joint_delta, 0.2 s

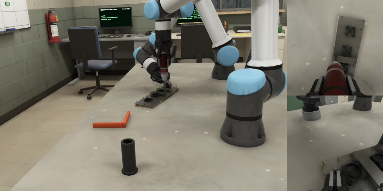R joints 1 26 117 90 55 24, 380 -144 36, -66 56 -50, 65 76 0, 2. L joints 37 5 109 113 90 -64, 377 18 192, 0 0 -100, 98 -18 0, 36. Camera 209 1367 463, 19 -93 -31, -98 -18 -5

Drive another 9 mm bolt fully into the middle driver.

R501500502503500501499 L500501502502500500490
